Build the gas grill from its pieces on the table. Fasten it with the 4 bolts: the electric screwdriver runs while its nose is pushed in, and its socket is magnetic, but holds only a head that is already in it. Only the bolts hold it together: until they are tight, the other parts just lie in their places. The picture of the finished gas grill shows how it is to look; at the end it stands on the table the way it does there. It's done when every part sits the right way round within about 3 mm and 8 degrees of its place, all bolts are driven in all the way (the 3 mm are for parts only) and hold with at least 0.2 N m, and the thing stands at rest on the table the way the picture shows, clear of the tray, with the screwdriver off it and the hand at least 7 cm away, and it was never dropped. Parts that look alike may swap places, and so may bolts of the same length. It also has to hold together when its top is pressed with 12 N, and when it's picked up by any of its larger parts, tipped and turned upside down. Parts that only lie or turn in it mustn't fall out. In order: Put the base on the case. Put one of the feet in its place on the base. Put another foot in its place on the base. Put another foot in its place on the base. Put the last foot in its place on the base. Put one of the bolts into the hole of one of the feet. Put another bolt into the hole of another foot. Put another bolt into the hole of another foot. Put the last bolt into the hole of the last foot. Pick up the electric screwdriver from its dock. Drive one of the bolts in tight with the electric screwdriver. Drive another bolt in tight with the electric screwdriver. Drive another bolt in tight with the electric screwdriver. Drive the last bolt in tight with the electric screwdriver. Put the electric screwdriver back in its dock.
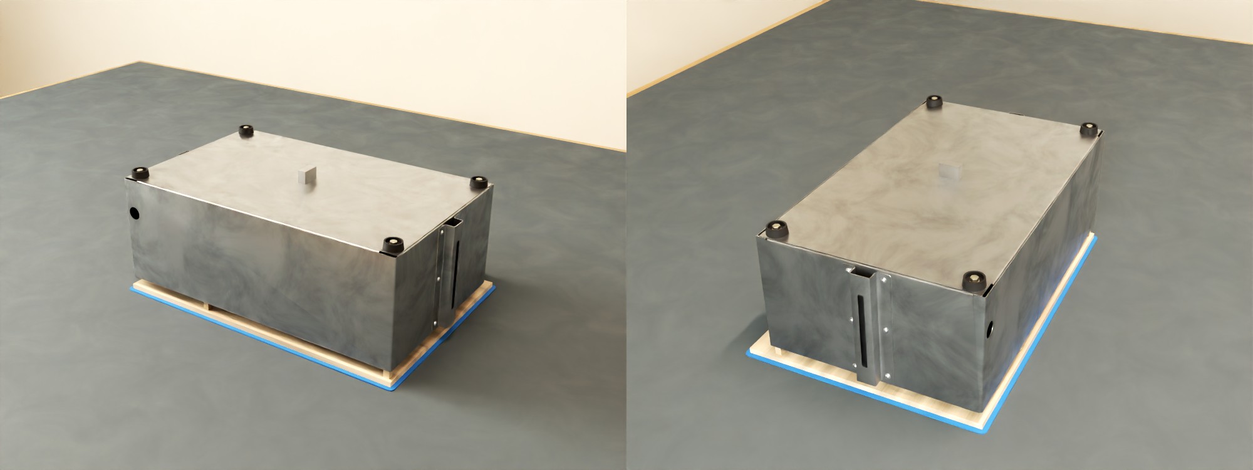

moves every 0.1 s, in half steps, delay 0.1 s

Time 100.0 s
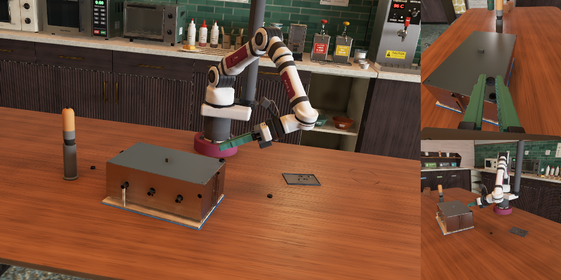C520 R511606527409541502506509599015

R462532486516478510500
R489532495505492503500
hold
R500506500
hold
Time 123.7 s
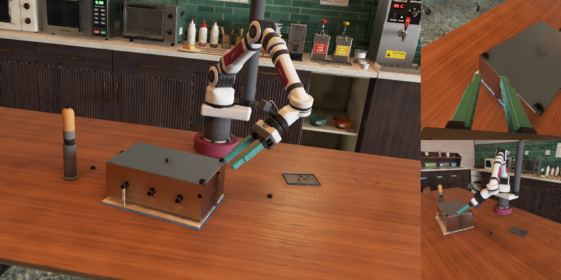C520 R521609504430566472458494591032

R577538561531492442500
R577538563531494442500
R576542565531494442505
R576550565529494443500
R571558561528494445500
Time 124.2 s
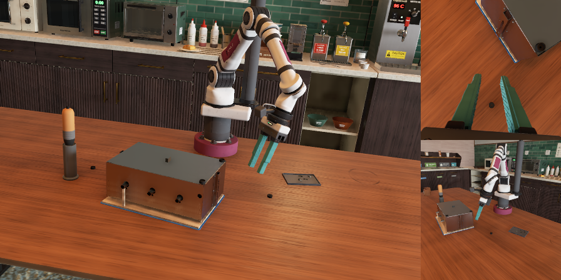C520 R542620520474596491448494585032

R560562554527494451497
R546558547520494460500
R534546536514496470500
R521530522509498480500
R510514511507500489500
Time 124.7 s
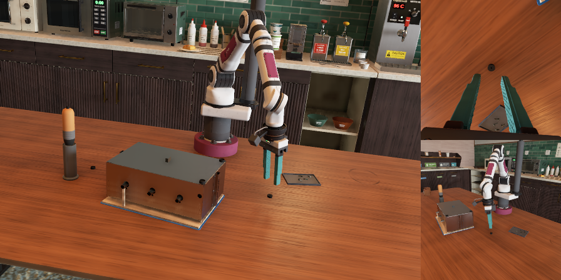C520 R557636533512599510442499582034

hold
hold
hold
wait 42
R499510498498500501495
R495526495497500503500
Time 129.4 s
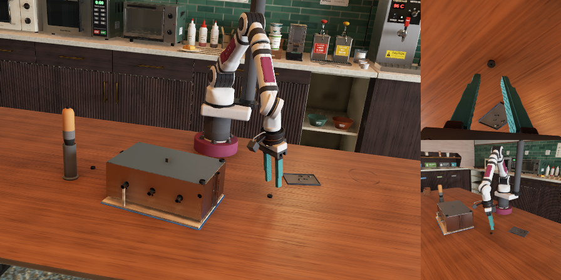C520 R559637535517598513442499582034

R491538494497500505495
R491542496497500505500
R493536496495500503500
R496524499
R498514500
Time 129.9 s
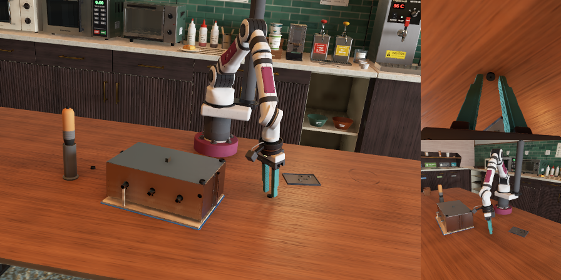C520 R557646533514599510442499582025

hold
hold
hold
R500500500500500500484
hold
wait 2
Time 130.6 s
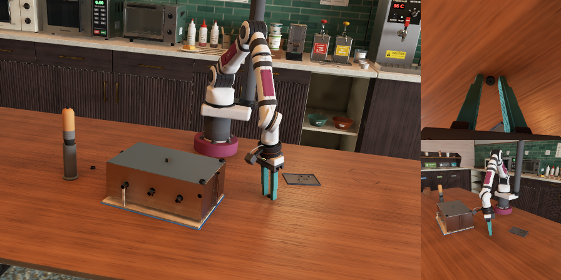C520 R556648533513599510442500582025

hold
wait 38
R500488500
R498468500500500502500
R486446490495502511500
R465428477487504526500
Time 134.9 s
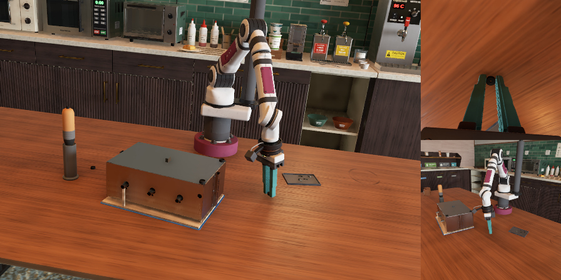C520 R556645533513599509442500582015

R447418466482506539500
R432416458478506548500
R421420453474508555500
R411430453470510561500
R404436457467512564500
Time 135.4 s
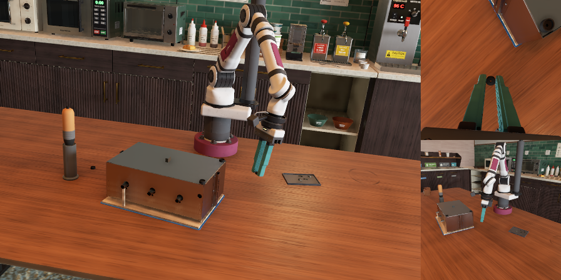C520 R541624525479598493448495585015

R400438462467510564500
R399444468467510566500
R400458473467512566500
R403480477467510564500
R409502483468508560500
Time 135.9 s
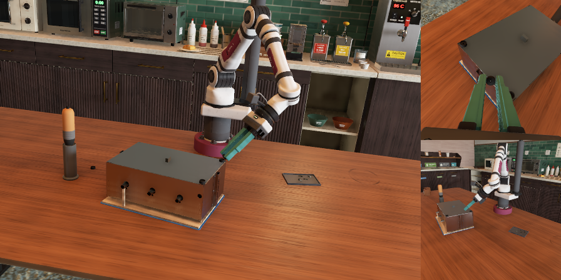C520 R514608516429566474461495592015

R435518490476506546500
R468532496488502524500
R490530499
hold
hold
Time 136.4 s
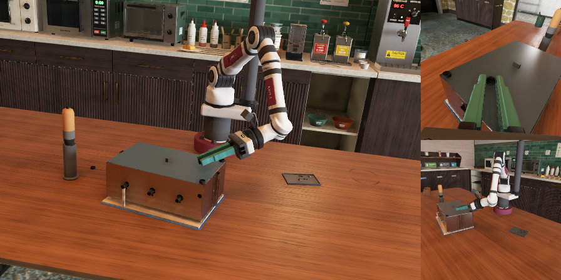C520 R500612513412535469466498594015

hold
hold
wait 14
R500504500
R498508500
R498508500
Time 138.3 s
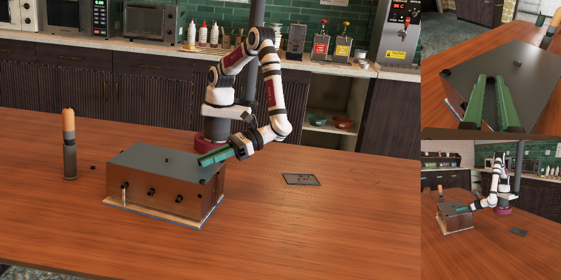C520 R500613513412535469466498594015

R500508500498500500500
R500508500
hold
R500500500500500500515
R500500500500500500508
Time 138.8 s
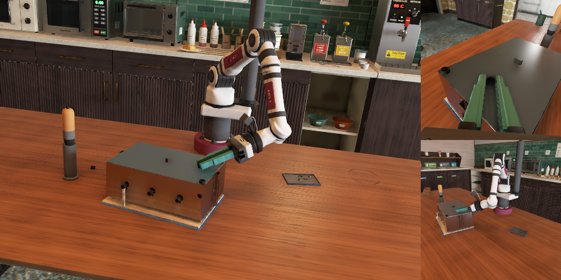C520 R500614513412535469466499594015

hold
hold
hold
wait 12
R500498500503500495500
R500492498506500483500
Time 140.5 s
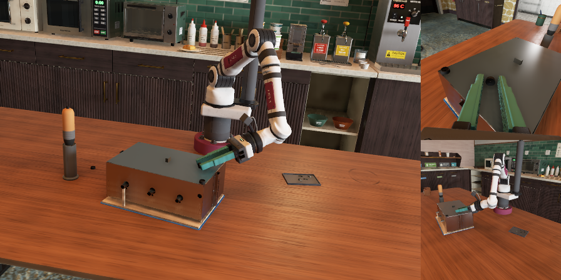C520 R500615513412535469466499594023

R499490498512502468500
R498494500518502455500
R498498501520500447500
R498498501521500443500
R498498500521500441500
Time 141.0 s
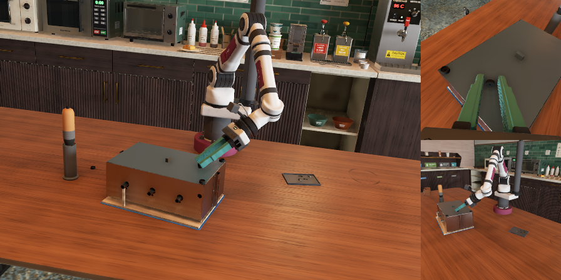C520 R499614513427564475466498594023

R500500500521500441500
R500502500521502441500
R500502500521502441500
R500502500521500441500
R502504500521500441500
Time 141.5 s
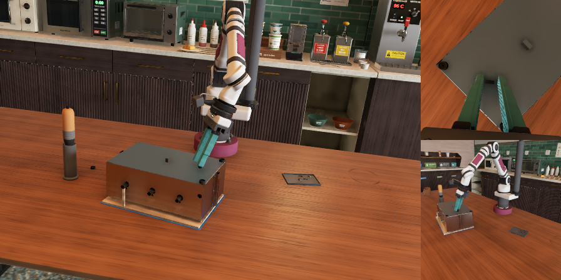C520 R499615513472596492466498594023

R502506500521500443500
R500510500518500445500
R498510500516500454500
R498506500510500468500
R500504500507500481500
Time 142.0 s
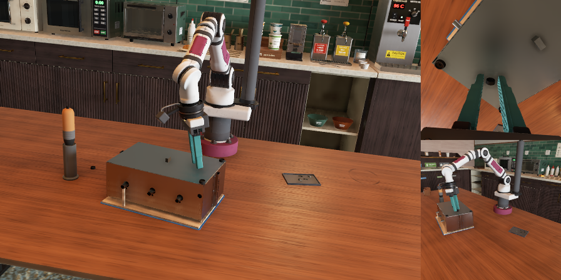C520 R499617513521597509465499594023

hold
R500502500500500498500
hold
hold
hold
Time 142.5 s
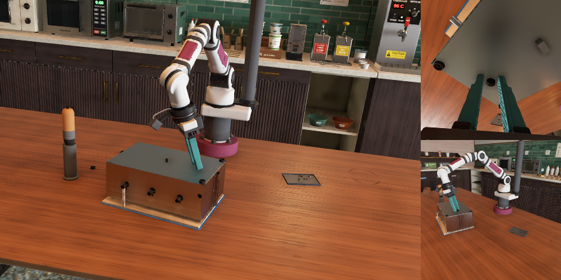C520 R499617513529595512465499594023

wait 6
R500502502
R500504502
hold
R500502500
R500502500500500500486
hold
